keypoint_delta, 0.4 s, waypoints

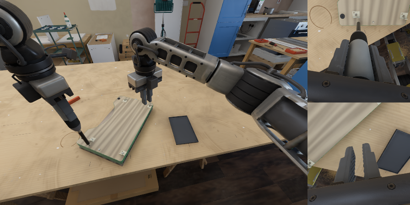R -27 302 351, 0 100 0, 75 0 66, 14. L -240 241 225, 0 100 0, 83 0 -56, 32. Base. Head 4 42. Camera 460, 0 67 74, 100 0 0

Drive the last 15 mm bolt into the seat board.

R500500500504500503497500497 L500499502473501517526501482 B500500500 E499500
